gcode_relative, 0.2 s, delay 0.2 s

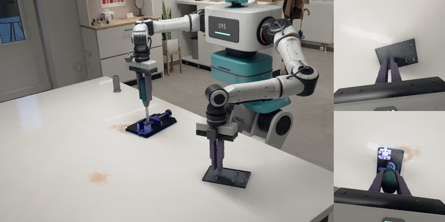R 495 -103 151, 0 0 -100, 26 -97 0, 35. L 498 392 39, 0 0 -100, -48 88 0, 9. Base. Camera 1173 1240 703, -46 -80 -38, -85 52 -6

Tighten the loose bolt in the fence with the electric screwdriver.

T1 G91 G1 X0.2 Y0.0 Z-1.9 A0.0 B0.0 C0.0 S25.2
T2 G91 G1 X0.0 Y0.0 Z0.0 A0.0 B0.0 C0.0 S9.6
